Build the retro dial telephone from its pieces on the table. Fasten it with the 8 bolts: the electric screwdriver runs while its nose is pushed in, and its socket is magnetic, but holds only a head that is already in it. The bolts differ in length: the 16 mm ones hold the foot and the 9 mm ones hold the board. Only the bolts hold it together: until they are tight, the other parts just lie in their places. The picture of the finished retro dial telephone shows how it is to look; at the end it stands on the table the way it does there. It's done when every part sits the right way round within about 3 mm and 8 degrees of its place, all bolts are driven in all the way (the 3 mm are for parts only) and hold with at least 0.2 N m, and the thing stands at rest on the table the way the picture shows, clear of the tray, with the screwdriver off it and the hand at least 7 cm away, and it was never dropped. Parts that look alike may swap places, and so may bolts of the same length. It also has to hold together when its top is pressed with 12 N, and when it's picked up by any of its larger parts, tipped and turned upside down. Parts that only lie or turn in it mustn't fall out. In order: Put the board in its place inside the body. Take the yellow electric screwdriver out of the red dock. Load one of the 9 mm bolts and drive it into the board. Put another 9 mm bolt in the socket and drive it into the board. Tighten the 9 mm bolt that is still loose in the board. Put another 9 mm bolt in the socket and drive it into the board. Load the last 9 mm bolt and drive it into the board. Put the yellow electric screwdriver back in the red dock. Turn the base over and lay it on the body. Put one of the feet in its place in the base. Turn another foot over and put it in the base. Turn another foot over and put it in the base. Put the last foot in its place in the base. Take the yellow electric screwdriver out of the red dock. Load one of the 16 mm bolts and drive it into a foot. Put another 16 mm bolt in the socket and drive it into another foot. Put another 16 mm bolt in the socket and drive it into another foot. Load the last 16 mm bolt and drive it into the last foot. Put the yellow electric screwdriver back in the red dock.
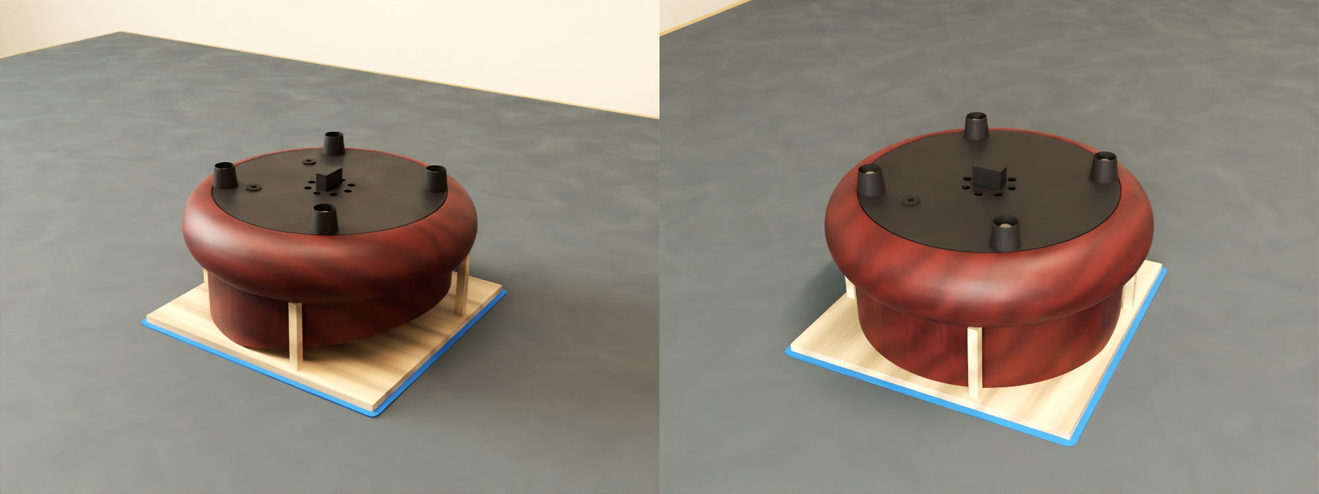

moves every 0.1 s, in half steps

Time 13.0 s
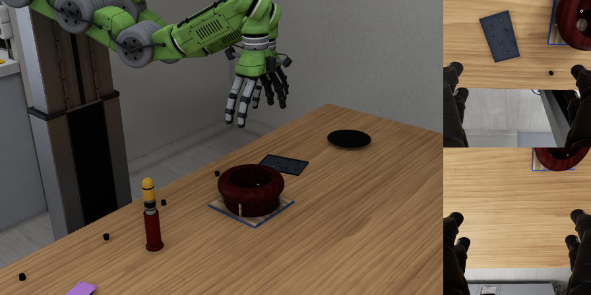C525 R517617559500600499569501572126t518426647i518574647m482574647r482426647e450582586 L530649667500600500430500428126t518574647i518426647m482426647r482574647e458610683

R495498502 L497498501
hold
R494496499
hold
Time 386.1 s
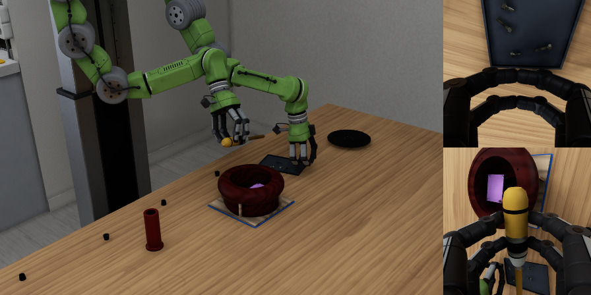C525 R505673642525582449426550545022t519480645i518518645m482519645r482481645e414633662 L561706660517598491547500588000t518505630i518494630m482494630r482506630e488629709

R511466476472478503500
R511466474472480505500
R513468475470482504500
R511468474470482504500
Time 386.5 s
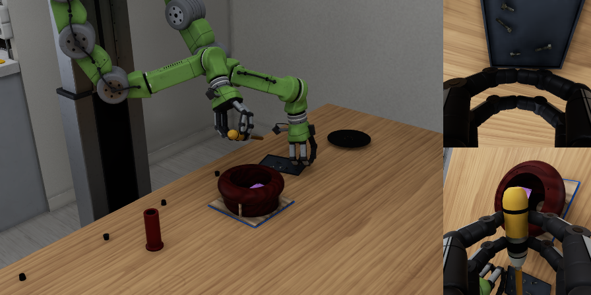C525 R508666636530570436419554521022t519480645i518518645m482519645r482481645e414633662 L561706660517598491547499588000t518505630i518494630m482494630r482506630e487630709

R511468474472482505500
R510468474471482507500
R510468474468484508500
R510468474468484508500i500461477 L498498499
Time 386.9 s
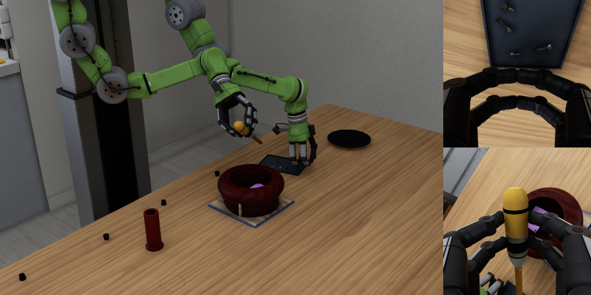C525 R511659630535556425414551498022t519480645i518518645m482519645r482481645e414633662 L561706660517598491547500588000t518505630i518494630m482494630r482506630e487630709

R510468472468486508500
R509470469467488509500
R509470469469488510500
R509470469469488510500
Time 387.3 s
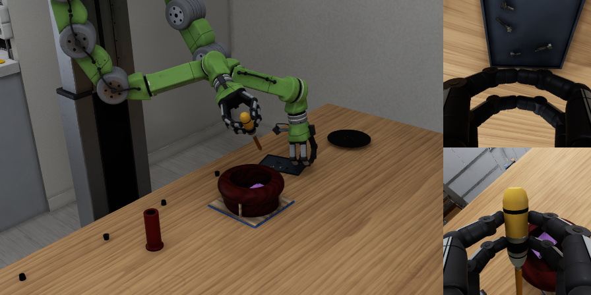C525 R514652623539541417411541478022t519480645i518518645m482519645r482481645e414633662 L561706660517598491547500588000t518505630i518494630m482494630r482506630e487629708

R509472469467490509500
R509476469467490509500
R508476467468492512500
R507478464468494512500
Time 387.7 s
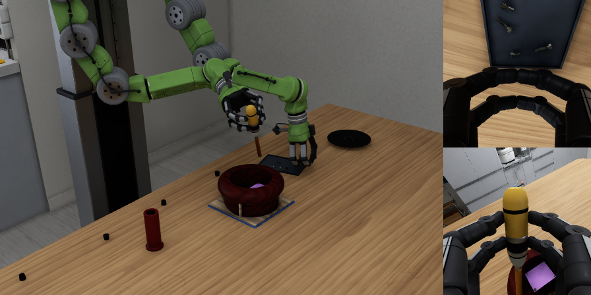C525 R517646615541523412410525464022t519480645i518518645m482519645r482481645e414633661 L561706660517598491547500588000t518505630i518494630m482494630r482506630e487629708

R506480463466494511500
R506488463466494511500
R506496463469496510500
R504512471474498508500
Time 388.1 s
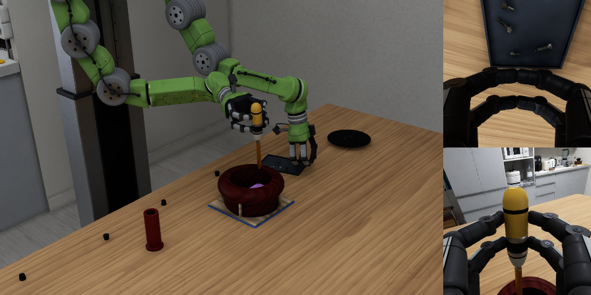C525 R519644607543506410410507458022t519480645i518518645m482519645r482481645e415633659 L561706660517598491547499588000t518505630i518494630m482494630r482506630e487629708

R503526479482498507500
R499538487489498506500
R499544493495500502500
R495546496497500501500
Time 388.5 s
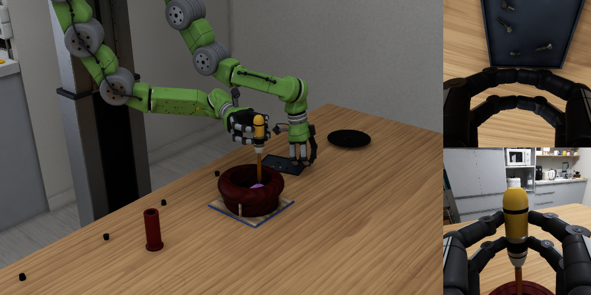C525 R520653604543500410410501457022t519480645i518518645m482519645r482481645e418633659 L561706660517598492547499588000t518505630i518494630m482494630r482506630e487629708

R497540497
R496528498
R496518500
hold
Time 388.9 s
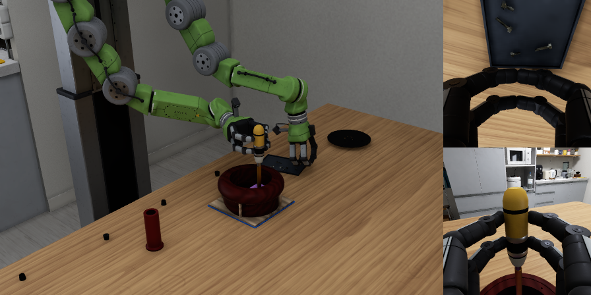C525 R520659604543500410410500457022t519480645i518518645m482519645r482481645e420632658 L561706660517598491547499588000t518505630i518494630m482494630r482506630e487629708

hold
hold
hold
R498498499
hold
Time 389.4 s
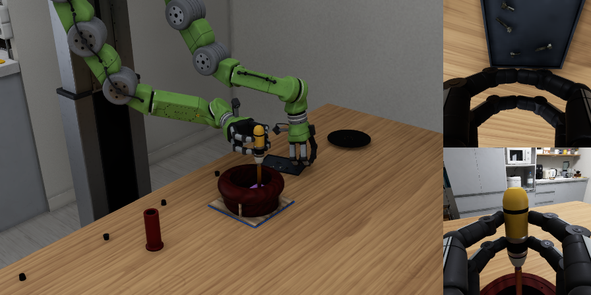C525 R520659604544500410410500456022t519480645i518518645m482519645r482481645e420632658 L561706660517598491547500588000t518505630i518494630m482494630r482506630e487629708

hold
Rm500460476
hold
hold
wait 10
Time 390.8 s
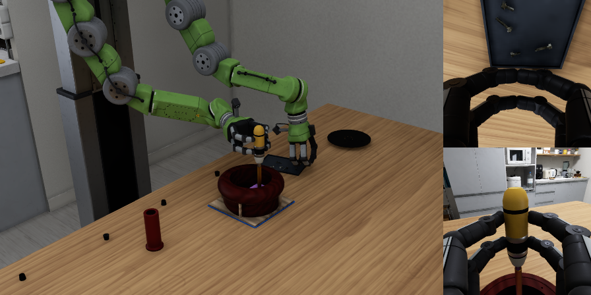C525 R520659604544500410410500456022t519480645i518518645m482519645r482481645e420632658 L561706660517598491547500588000t518505630i518494630m482494630r482506630e487629708

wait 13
Ri501461477
Ri501461477m501460476r501541475
Ri501461477m501460476r501541475
Rt499528486i501461477m501460476r501541475
Ri501461477m501460476r501541475
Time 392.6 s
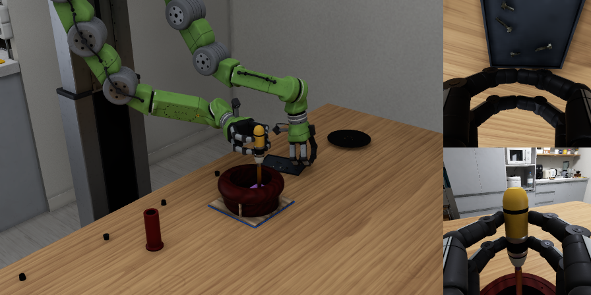C525 R520659604544500410410500456022t518480645i518518645m482519645r482481645e420632658 L561706660517598491547500588000t518505630i518494630m482494630r482506630e487629708

Ri501461477m501460476r501541475
Ri501461477m501460476r501541475
Ri501461477m501460476r501541475
Ri501461477m501460476r501541475
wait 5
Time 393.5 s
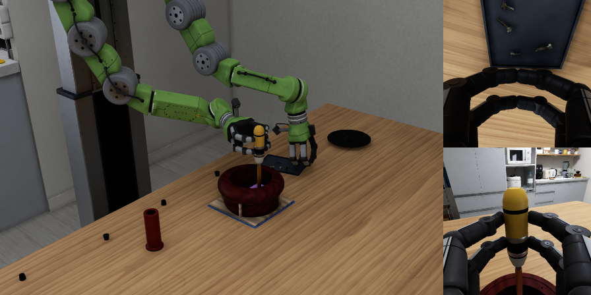C525 R520659604544500410410500456022t518480645i518518645m482519645r482481645e420632658 L561706660517598491547500588000t518505630i518494630m482494630r482506630e487629708

hold
hold
hold
hold
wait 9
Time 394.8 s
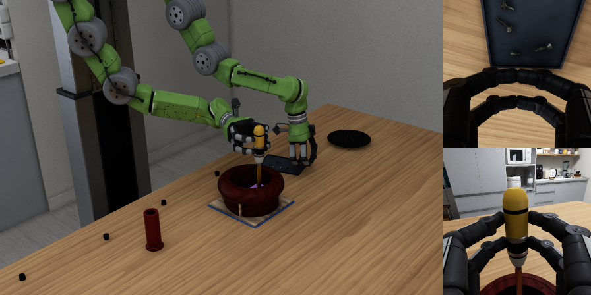C525 R520659604544500410410500456022t518480645i518518645m482519645r482481645e420632658 L561706660517598491547500588000t518505630i518494630m482494630r482506630e487629708

hold
hold
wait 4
R496498500
R493498497
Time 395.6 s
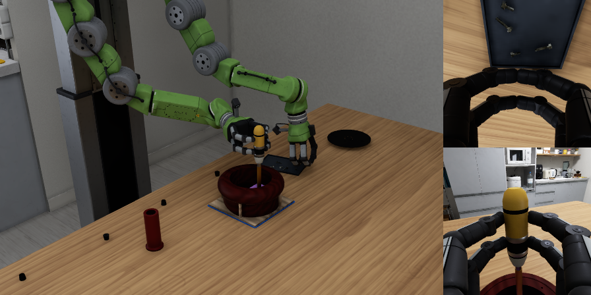C525 R520659604544500410410500456022t518480645i518518645m482519645r482481645e420632658 L561706660517598491547500588000t518505630i518494630m482494630r482506630e487629708

R490498493
R486500492
R486500492
R491500496
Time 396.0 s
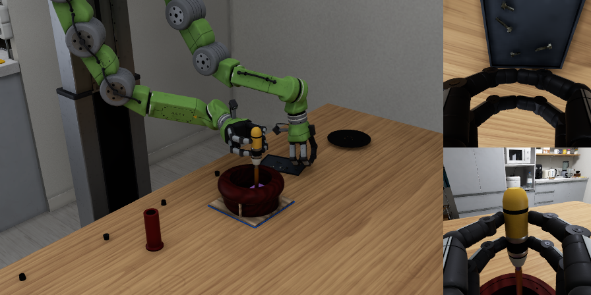C525 R518660602543500410410500457022t518480645i518518645m482519645r482481645e418633658 L561706660517598491547500588000t518505630i518494630m482494630r482506630e487629708

R494502499
hold
R497500501t501528486
R497500501
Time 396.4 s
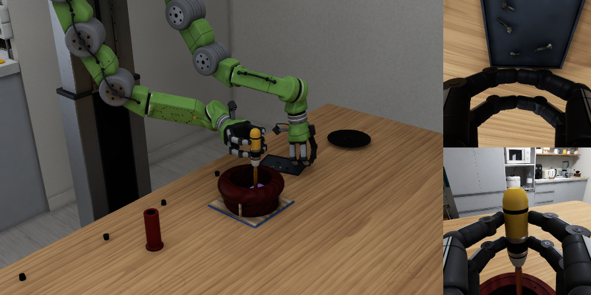C525 R517660602543500410410500457022t518480645i518518645m482519645r482481645e418633658 L561706660517598491547500588000t518505630i518494630m482494630r482506630e487629708

R497502501
Rt500528486
hold
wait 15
R496500498
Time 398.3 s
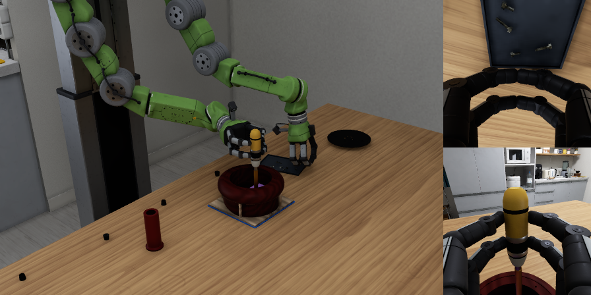C525 R517661602544500410410500456022t519480645i518518645m482519645r482481645e418633658 L561706660517598491547499588000t518505630i518494630m482494630r482506630e487629708

hold
hold
R497500501
hold
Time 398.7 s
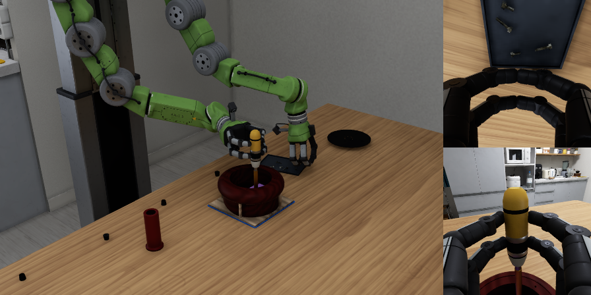C525 R517662602544500410410500456022t519480645i518518645m482519645r482481645e418633658 L561706660517598491547499588000t518505630i518494630m482494630r482506630e487629708

R496500500
R496500500
hold
R497500501
hold
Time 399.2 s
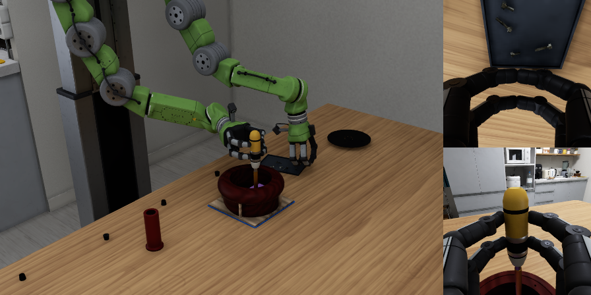C525 R517662602544500410410500456022t519480645i518518645m482519645r482481645e418633658 L561706660517598491547499588000t518505630i518494630m482494630r482506630e487629708

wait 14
R498500499
R498502499
R497502501
hold
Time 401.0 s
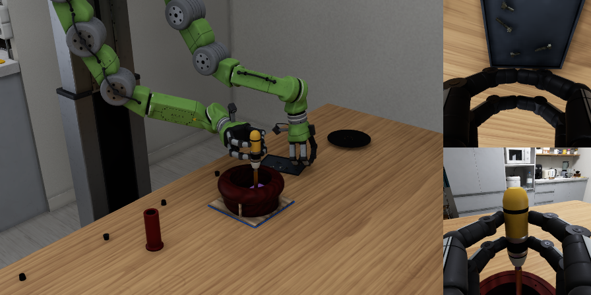C525 R517662602544500410410500456022t519480645i518518645m482519645r482481645e418633658 L561706660517598491547500588000t518505630i518494630m482494630r482506630e487629708

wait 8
Rt499528486
hold
hold
Rt500528486
hold
hold
R496504498
hold
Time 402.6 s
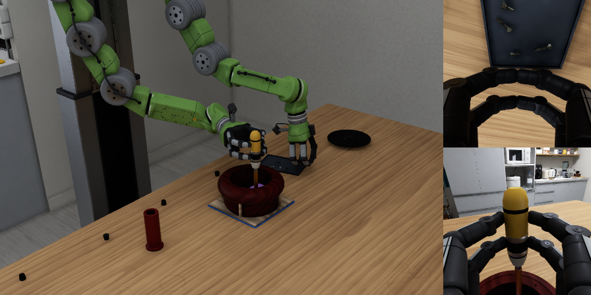C525 R517662602544499410410500456022t518480645i518518645m482519645r482481645e419633658 L561706660517598491547500588000t518505630i518494630m482494630r482506630e487629708

R497504501m500461477
R497504501
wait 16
R496506500
hold
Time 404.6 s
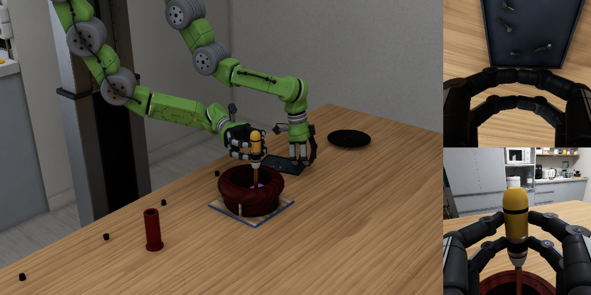C525 R517662602544499410410500456022t518480645i518518645m482519645r482481645e419633658 L561706660517598491547500588000t518505630i518494630m482494630r482506630e487629708

R497506501
R498508499
hold
hold
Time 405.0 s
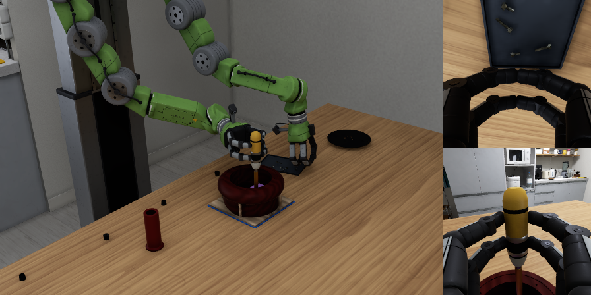C525 R517663602544499410410500456022t518480645i518518645m482519645r482481645e419632658 L561706660517598491547500588000t518505630i518494630m482494630r482506630e488629708

hold
hold
hold
hold
